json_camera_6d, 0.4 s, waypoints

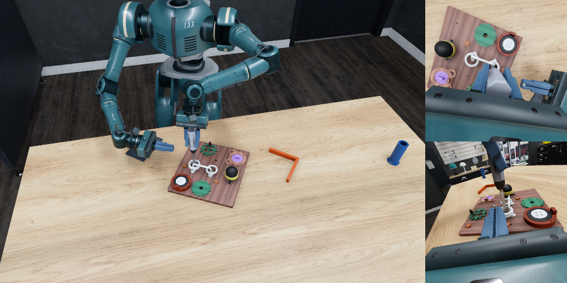R -167 26 1302, 98 17 -4, -15 70 -69, 2. L -77 8 1225, -4 90 44, -99 -10 12, 28. Base. Camera 1044, -1 -70 -72
{"right": {"position": [-0.167, 0.026, 1.302], "rotation": [0.087, -0.689, -0.719, -0.152, 0.704, -0.693], "gripper": 0.002}, "left": {"position": [-0.077, 0.008, 1.225], "rotation": [-0.150, 0.426, -0.892, -0.988, -0.101, 0.118], "gripper": 0.028}, "base": [0.000, 0.000, 0.000]}

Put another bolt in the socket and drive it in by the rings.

{"right": {"position": [-0.167, 0.026, 1.302], "rotation": [0.088, -0.689, -0.720, -0.152, 0.705, -0.693], "gripper": 0.000}, "left": {"position": [-0.077, 0.011, 1.228], "rotation": [-0.149, 0.428, -0.892, -0.988, -0.102, 0.116], "gripper": 0.000}, "base": [0.000, 0.000, 0.000]}
